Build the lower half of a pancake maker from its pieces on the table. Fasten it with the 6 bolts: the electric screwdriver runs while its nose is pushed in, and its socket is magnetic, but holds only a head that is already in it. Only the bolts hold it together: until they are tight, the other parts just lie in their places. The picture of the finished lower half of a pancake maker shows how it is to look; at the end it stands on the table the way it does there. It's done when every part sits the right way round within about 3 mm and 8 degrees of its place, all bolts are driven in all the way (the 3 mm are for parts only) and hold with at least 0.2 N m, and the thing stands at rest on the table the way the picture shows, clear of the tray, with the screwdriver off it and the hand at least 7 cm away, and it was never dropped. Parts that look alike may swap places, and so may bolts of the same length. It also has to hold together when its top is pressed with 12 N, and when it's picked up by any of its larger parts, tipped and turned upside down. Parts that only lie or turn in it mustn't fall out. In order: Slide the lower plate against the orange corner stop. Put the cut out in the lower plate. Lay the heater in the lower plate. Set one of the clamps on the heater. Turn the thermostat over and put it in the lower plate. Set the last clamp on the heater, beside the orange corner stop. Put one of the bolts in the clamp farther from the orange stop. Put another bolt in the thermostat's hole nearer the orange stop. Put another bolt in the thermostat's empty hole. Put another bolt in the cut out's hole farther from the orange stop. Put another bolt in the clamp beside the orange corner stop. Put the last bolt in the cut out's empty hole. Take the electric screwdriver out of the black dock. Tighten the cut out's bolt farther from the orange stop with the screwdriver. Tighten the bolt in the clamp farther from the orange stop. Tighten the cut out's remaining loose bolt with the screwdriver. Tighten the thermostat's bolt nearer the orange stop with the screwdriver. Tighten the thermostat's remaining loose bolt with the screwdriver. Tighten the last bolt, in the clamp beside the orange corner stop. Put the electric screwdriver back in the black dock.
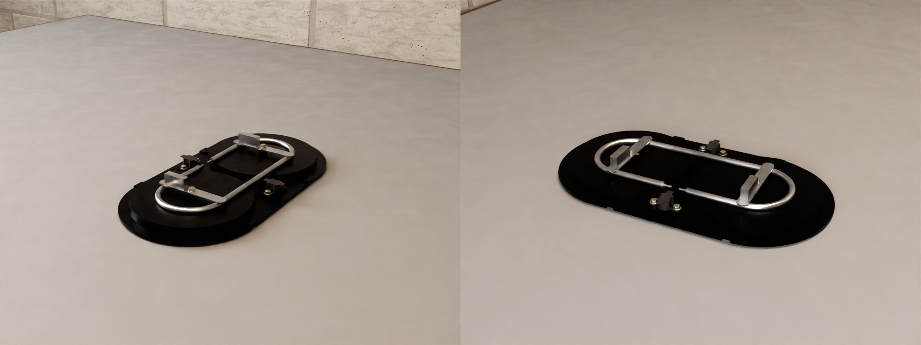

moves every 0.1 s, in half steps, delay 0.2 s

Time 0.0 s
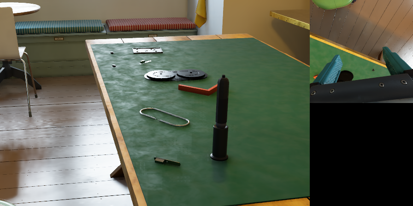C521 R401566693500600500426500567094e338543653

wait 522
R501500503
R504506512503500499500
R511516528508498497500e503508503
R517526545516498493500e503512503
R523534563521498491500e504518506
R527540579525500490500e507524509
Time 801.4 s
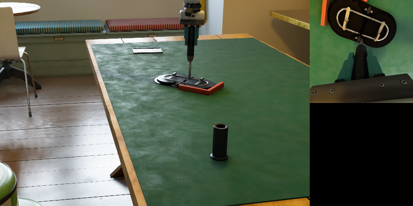C521 R535614716499600499400499504028e458521724

hold
R497534497
hold
hold
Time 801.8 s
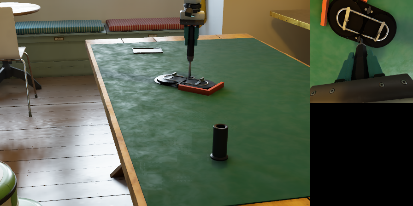C521 R535614716499600499400499504028e458521724

R496534499
hold
hold
R497534497
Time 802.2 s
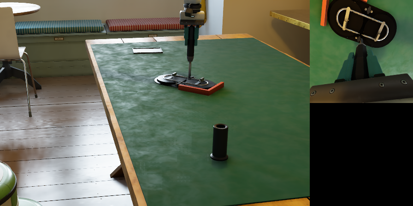C521 R535615717499600499400499504028e458521724

hold
R499536497
hold
hold
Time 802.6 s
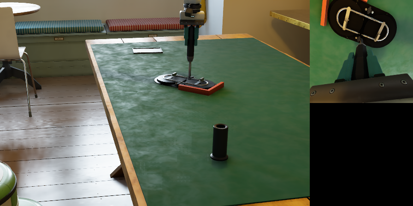C521 R535615716499600499400499504028e458521724

hold
hold
hold
hold
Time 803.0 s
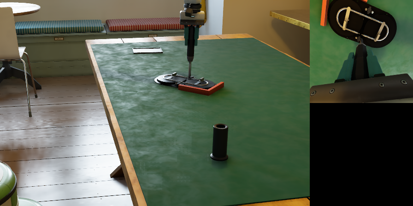C521 R535615717498600499400498504028e458521724

hold
hold
hold
hold
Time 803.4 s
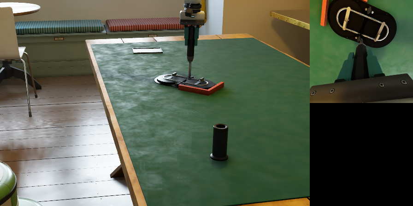C521 R535615717498600499400498504028e458521724

hold
R496532499
R496530499
R494524498500500494500
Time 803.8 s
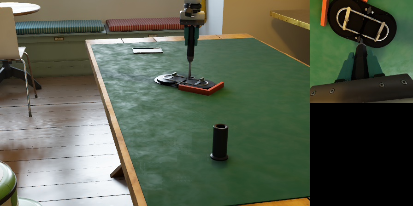C521 R535615717498600499400498504028e458521724

R491516496502500490500
R480512496502500484500
R471508497503500475500
R460510497503500469500
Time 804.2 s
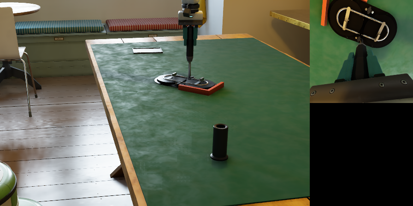C521 R534615716502600500400502504028e456521725

R454512497503500465500
R454512497504500463500
R458512497504500467500
R470506495503500475500
